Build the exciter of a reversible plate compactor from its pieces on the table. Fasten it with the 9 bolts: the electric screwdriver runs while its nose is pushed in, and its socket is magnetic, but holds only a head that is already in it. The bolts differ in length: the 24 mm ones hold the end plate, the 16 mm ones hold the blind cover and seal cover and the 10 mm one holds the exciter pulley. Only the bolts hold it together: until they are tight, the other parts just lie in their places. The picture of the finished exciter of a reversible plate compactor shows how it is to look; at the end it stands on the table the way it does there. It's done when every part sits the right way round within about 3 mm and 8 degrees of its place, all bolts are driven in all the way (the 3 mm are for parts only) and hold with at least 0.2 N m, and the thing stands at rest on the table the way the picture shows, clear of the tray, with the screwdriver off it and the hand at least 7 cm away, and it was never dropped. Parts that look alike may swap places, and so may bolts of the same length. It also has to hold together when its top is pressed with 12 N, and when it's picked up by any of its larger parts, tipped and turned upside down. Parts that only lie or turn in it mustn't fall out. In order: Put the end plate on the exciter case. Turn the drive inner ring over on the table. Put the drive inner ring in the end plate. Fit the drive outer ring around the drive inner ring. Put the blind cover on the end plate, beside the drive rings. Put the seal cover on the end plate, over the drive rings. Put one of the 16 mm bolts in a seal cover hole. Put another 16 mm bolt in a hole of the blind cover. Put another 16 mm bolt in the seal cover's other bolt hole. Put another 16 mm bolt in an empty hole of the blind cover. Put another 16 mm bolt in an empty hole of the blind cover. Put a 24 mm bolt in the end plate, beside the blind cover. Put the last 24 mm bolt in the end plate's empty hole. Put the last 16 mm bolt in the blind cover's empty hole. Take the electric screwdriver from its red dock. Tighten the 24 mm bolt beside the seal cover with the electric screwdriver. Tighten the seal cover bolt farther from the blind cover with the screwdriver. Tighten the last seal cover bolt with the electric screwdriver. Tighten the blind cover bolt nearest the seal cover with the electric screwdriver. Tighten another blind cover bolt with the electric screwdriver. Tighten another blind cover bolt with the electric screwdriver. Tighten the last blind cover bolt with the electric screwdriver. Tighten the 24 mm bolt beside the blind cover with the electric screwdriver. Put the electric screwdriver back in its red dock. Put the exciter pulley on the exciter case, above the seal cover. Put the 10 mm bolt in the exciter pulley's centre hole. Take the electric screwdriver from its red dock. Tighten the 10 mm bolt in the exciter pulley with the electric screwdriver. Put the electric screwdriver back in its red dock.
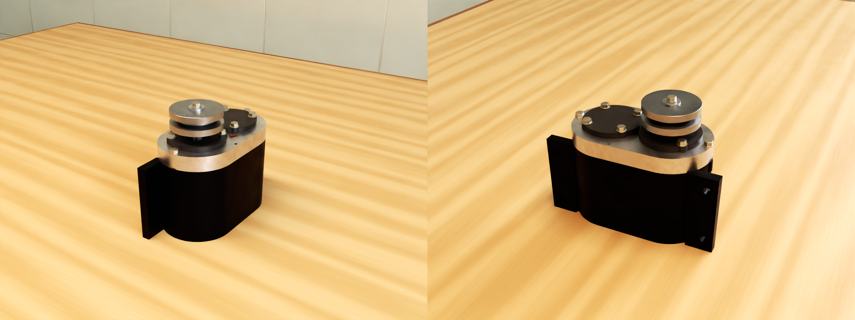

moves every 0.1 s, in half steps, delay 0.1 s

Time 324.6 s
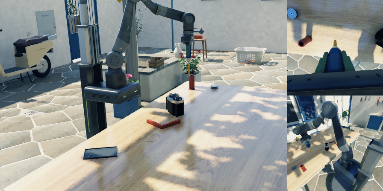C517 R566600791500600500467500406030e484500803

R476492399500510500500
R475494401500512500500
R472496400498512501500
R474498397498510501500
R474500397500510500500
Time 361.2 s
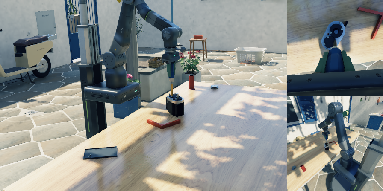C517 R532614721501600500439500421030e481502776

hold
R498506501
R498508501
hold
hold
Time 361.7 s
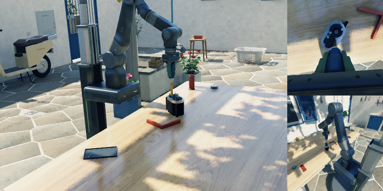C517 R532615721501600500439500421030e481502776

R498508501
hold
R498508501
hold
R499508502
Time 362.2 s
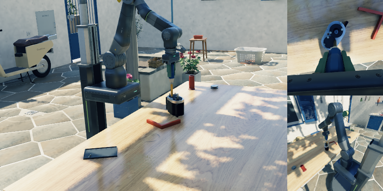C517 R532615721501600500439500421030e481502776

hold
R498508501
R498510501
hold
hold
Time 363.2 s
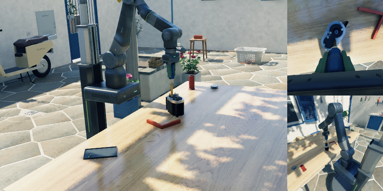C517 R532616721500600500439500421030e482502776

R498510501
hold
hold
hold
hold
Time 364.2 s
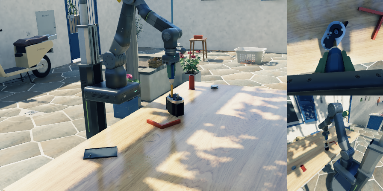C517 R532616721501600500439500421030e482502776

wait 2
R499506502
R499494502
R499478502
R498472507
R497470513
R497480526
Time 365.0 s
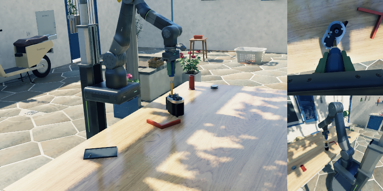C517 R532612722500600500439500421030e480501777

R497492534
R497502528
R496508516
R497506505
hold
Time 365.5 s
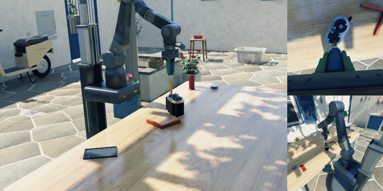C517 R532612727500600500439500421030e478500781

hold
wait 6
R491496507
R486496510
R486496510
R491498507
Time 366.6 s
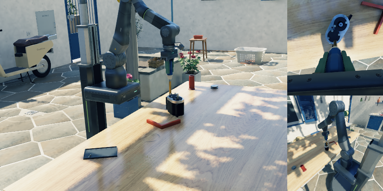C517 R530612728500600500439500421030e477499782

R495500504
R496502501
R498504501
R499506502
R499506502
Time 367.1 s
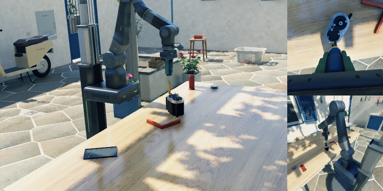C517 R530613729500600500439500421030e476499782

R499506502
hold
hold
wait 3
R498504501
R498508501
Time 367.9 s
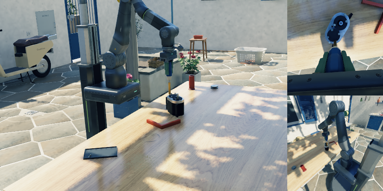C517 R530614729501600500439500421030e477499782

hold
hold
R499506502
R499508502
hold
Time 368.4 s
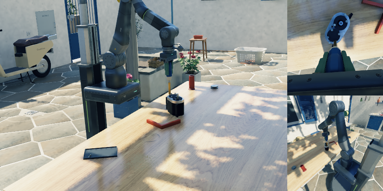C517 R530614729501600500439500421030e477499781

R498508501
hold
hold
hold
R499508502
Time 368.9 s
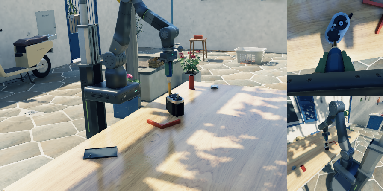C517 R530615729501600500439500421030e477500781

hold
R498508501
hold
hold
hold
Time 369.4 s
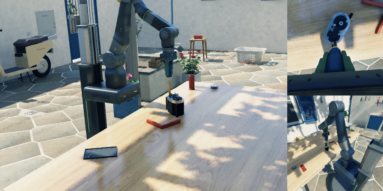C517 R530615729501600500439500421030e478500781

R499508502
hold
R498508501
R498508501
hold
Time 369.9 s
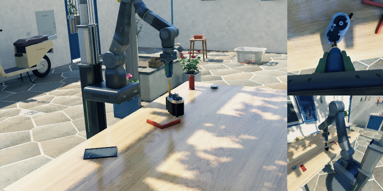C517 R530615729501600500439500421030e478500781

R499508502
R499510502
hold
R498508501
hold
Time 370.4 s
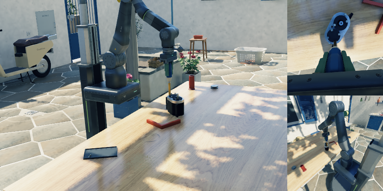C517 R530615729501600500439500421030e478500781

R498508501
hold
R499508502
hold
R498510501
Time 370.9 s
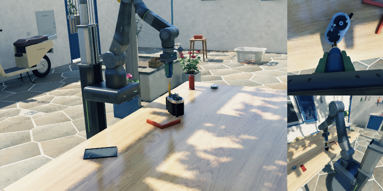C517 R530616729501600500439500421030e478500781

R498508501
hold
R499510502
hold
hold
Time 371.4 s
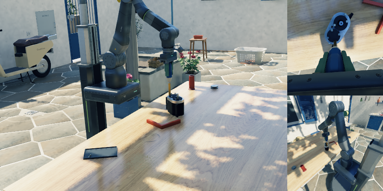C517 R530616729501600500439500421030e478500781

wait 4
R498506501
R498494501
R498480501
R501470502
R507464502
R524476506
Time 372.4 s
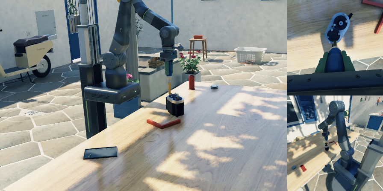C517 R530611729500600500439500421030e476499782

R539490506
R543498505
R534502503
R518508503
R505512503
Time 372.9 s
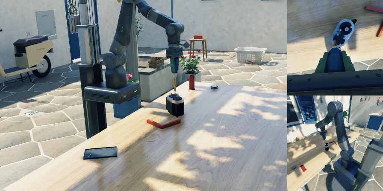C517 R539610730500600500439500421030e481501781

hold
hold
hold
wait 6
R493496506
R490496509
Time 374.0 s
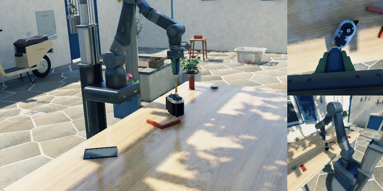C517 R540612730500600500439500421030e482501781

R490496509
R491498507
R495502504
R499502502
R498504501
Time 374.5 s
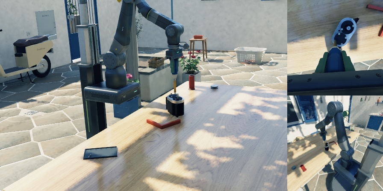C517 R538612732500600500439500421030e480500782

R498504501
R498506501
R498508501
hold
R499506502
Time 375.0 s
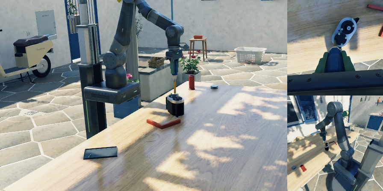C517 R538613731500600500439500421030e481501782

hold
hold
hold
hold
R498506501
hold
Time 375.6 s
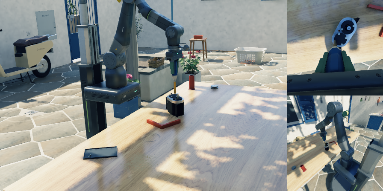C517 R538614732500600500439500421030e481501782

R498506501
hold
R498508501
hold
hold
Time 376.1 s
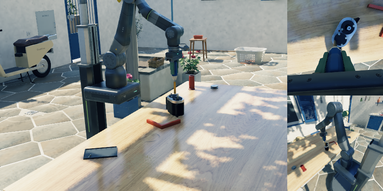C517 R538614732501600500439500421030e482501781

hold
R499508502
hold
hold
R498506501
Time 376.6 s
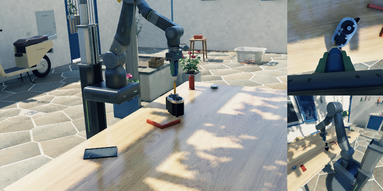C517 R538615732500600500439500421030e482501781

R498508501
hold
hold
R498508501
hold
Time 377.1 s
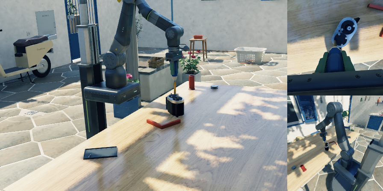C517 R538615732500600500439500421030e482501781

hold
R498508501
hold
R498508501
hold
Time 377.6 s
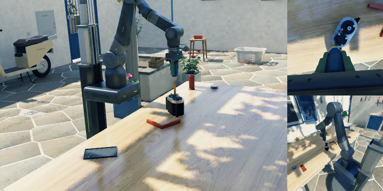C517 R538615732501600500439500421030e482501781

R499508502
hold
R500508500
R498510501
hold
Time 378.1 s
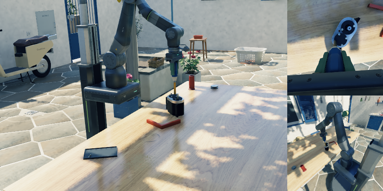C517 R538615732500600500439500421030e482501781

hold
hold
hold
hold
R500510500
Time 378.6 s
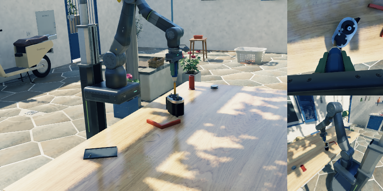C517 R538616732500600500439500421030e482501781

hold
hold
hold
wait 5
R499506502
R499494502
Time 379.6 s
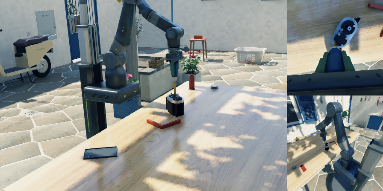C517 R538616731500600500439500421030e483501781

R498482501
R498476501
R495470504
R489482511
R484498517
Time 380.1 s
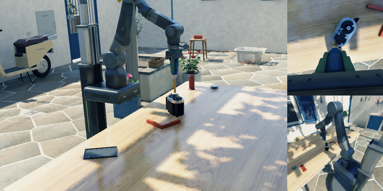C517 R538611732500600500439500421030e480500782

R487506514
R492508508
hold
R499500502
hold
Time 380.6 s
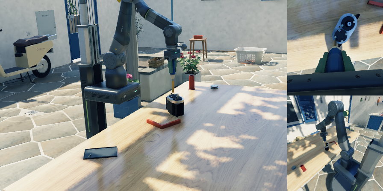C517 R535613734500600500439500421030e478499784

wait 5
R496498501
R490498503
R484498502
R484500502
R488500501
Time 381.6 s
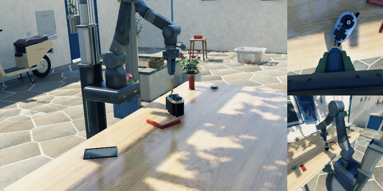C517 R533613735500600500439500421030e477499784

R494500502
R496502501
R498504501
R498504501
R498508501
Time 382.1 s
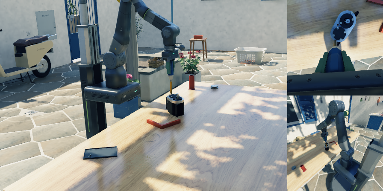C517 R532614735500600500439500421030e477499784

R498510501
R498508501
hold
hold
hold
hold
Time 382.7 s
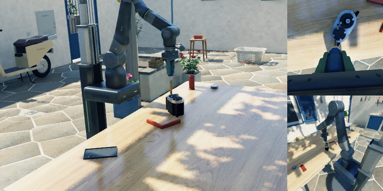C517 R532615734500600500439500421030e478499783

R498506501
hold
R498508501
hold
hold
R499506502
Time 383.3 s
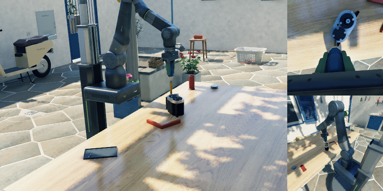C517 R532615734500600500439500421030e478499783

R499508502
hold
R498508501
hold
hold
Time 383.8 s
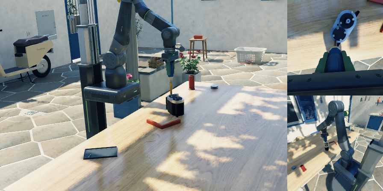C517 R532616734501600500439500421030e478499783

R498508501
hold
hold
R499508502
hold
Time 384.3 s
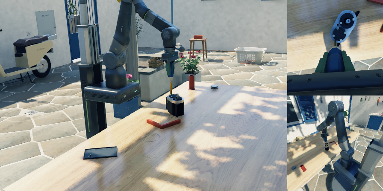C517 R532616734501600500439500421030e478499783

R498508501
hold
R500508500
hold
R498508501
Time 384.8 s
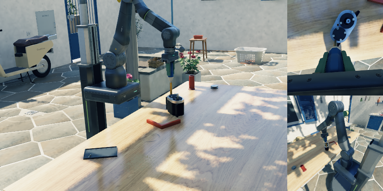C517 R532616734500600500439500421030e479500783

R498508501
hold
R499510502
hold
hold
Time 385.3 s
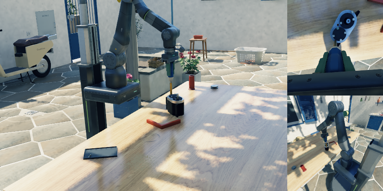C517 R532617735501600500439500421030e479500783

hold
hold
hold
R498508501
R498510501
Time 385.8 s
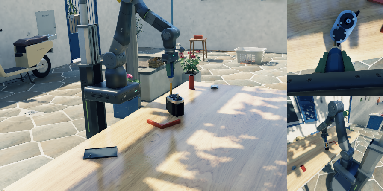C517 R532617735501600500439500421030e479500783

hold
hold
hold
hold
hold
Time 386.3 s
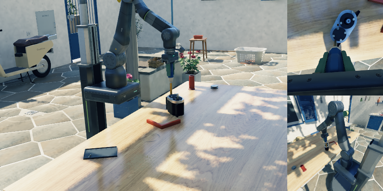C517 R532617734501600500439500420030e479500783

R498510501
hold
hold
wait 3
R500504500
R501488502
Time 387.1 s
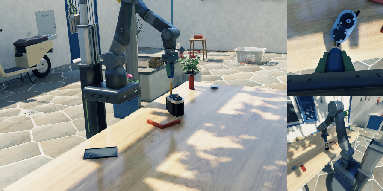C517 R532617734500600500439500421030e479500783

R501472502
R499458502
R500448508
R505452517500498500500
R513460534500494500500
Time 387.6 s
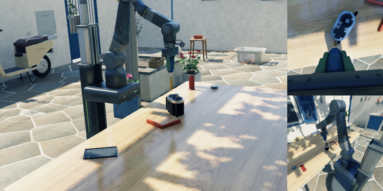C517 R533608736501600500439500421030e475498785

R526470555500492500500
R533478576500490500500
R537484587500488500500
R538486593500488500500
R541490597502486499500
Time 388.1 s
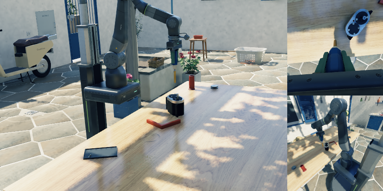C517 R541602753500600499447499415030e471496792

R543494596502486499500
R543494594502486499500
R541492595499488498500
R539494595499488498500
R537496596502486499500
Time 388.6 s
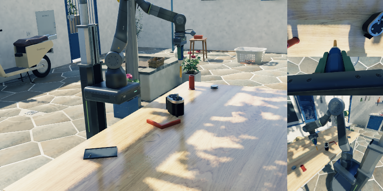C517 R553600779500600499457499410030e474496799

R539496595502486499500
R539498595502486499500
R541502597502486499500
R542506598500488500500
R540506599500488500500
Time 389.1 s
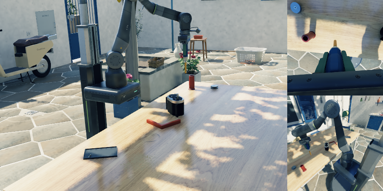C517 R564600805500600500469500405030e480499807

R537506598502486499500
R537506596502486499500
R535510590501488498500
R529518575501490498500
R521532554502492499500
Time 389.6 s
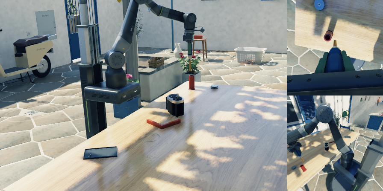C517 R574603831501600500481500402030e490504817

R512556530
R505578511500498500500
R501590504
R501590502
R498578499
